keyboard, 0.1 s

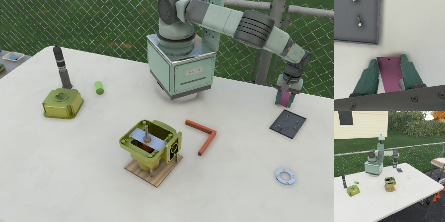R 506 798 1002, 0 100 0, -91 0 40, 41. Camera 810, 0 65 76, 100 0 0

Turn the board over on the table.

> a5 r1 w3 q1 x1
